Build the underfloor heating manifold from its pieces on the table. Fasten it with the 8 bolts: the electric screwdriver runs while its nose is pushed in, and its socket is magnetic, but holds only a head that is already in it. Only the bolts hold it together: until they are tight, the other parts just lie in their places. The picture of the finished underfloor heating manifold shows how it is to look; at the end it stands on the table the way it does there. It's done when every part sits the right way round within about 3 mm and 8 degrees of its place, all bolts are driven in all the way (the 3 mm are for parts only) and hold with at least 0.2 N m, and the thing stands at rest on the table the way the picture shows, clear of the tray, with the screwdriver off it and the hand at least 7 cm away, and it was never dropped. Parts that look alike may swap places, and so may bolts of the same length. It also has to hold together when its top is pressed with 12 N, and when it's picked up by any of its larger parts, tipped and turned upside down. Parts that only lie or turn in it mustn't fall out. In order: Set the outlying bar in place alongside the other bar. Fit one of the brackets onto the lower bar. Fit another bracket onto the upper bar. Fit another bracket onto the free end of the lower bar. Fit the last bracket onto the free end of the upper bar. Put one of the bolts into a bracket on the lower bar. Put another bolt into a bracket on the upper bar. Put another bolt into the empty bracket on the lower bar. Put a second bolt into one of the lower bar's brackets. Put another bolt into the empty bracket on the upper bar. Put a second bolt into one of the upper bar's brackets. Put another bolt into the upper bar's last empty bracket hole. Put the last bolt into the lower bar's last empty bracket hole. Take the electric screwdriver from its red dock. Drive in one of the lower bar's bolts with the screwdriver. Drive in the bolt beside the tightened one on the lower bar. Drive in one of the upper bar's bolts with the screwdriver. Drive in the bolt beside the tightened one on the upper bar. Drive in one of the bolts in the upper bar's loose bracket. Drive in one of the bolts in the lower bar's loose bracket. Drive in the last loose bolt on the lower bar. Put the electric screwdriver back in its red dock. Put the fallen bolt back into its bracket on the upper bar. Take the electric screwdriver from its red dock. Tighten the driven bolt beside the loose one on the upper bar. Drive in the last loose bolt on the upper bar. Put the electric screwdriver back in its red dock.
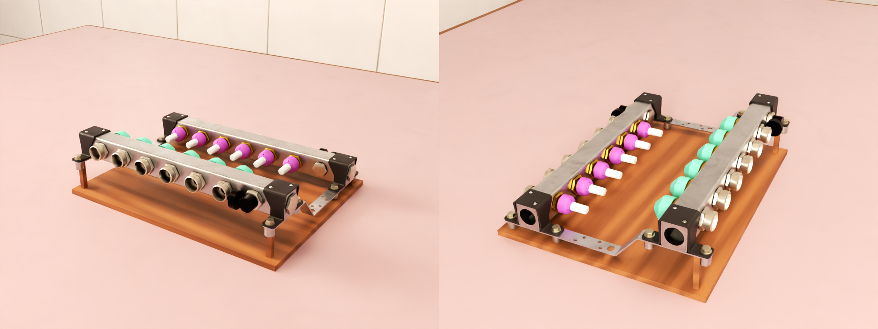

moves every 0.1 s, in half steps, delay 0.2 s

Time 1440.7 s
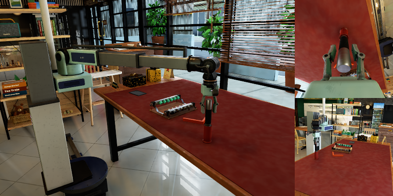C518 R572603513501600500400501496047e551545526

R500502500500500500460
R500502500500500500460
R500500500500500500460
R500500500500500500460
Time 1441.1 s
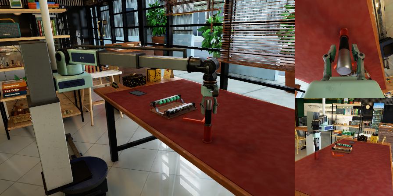C518 R572604513501600500400501496047e551546526

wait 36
R500498500
R500488500
R500472500
R500450500
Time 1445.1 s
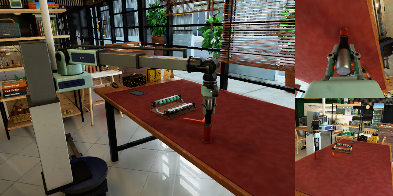C518 R572603513500600500400500495030e551546526

R500430500
R500410500
R500396500
R498392502
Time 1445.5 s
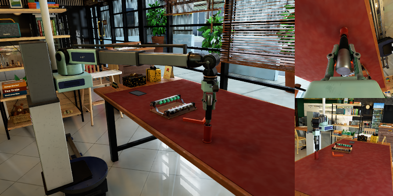C518 R572596513501600500400501496030e551541526

R493402508
R482416527
R468432552
R450448581
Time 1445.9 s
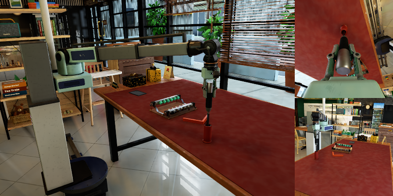C518 R571580514501600500400501496030e551527527

R439462602
R430474615
R427482621
R425488621
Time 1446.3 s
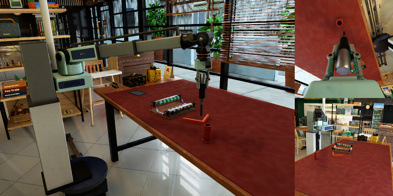C518 R564572526501600500400501496030e544519536

R425494621
R425496623
R423498623
R423498623
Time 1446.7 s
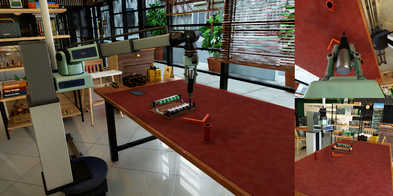C518 R552571545501600500400501496030e532517555

R423498623
R423498623
R423498623
R423500623500500500500
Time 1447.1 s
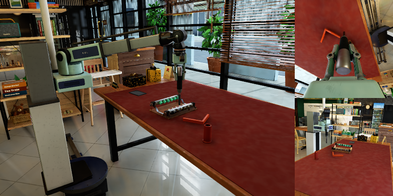C518 R540571565501600500400501496030e519517573

R423500623
R425500623
R425500623
R425500623
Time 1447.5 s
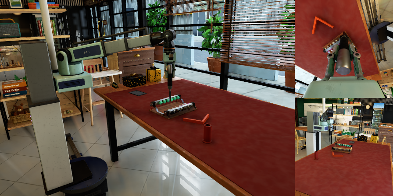C518 R528571584501600500400501496030e507518591

R423502623
R423504623
R423506623500500500500
R425514621
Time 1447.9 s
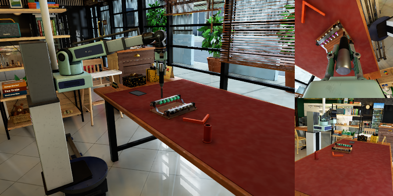C518 R517571604501600500400501496030e494518608

R428522613
R439532598
R450538579
R466540556
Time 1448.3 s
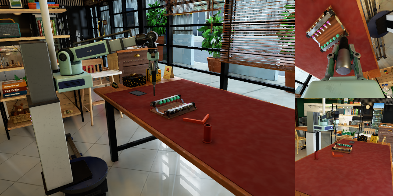C518 R505574623502600499400501496030e482521625

R478538535
R487528517
hold
hold
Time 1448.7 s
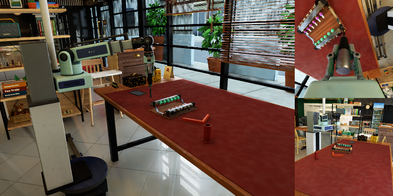C518 R500580632501600499400501496030e475526634

R500500502
hold
hold
hold
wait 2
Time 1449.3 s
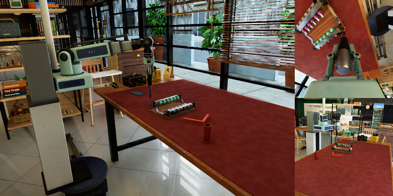C518 R499582632501600500400501496030e474528635

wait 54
R500508500
R502520500500500502500
R502530500
R502534500
R500532500
R500528500
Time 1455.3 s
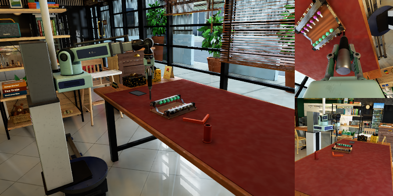C518 R500584632501600500400501496030e475530635

R500524500
R500518500
R498512500
hold
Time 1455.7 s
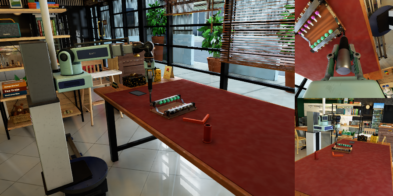C518 R500590632500600500400500496030e475535635

R500504500
hold
hold
hold
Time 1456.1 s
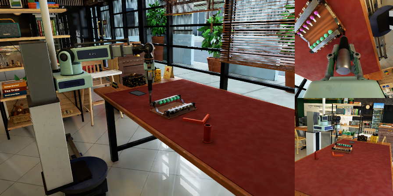C518 R500591632501600500400501496030e475536635

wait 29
R498498500
R496498502498500498500
R496498504
hold
hold
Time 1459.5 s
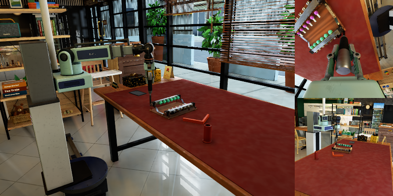C518 R500592632501600499400501496030e475536635

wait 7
R500500500
R500508500
R500514500
R500512500
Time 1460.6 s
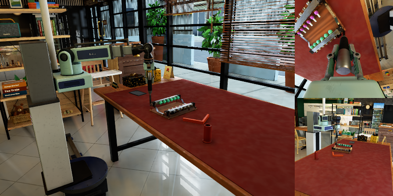C518 R499592633501600499400501496030e474536636

hold
R500504500
hold
hold
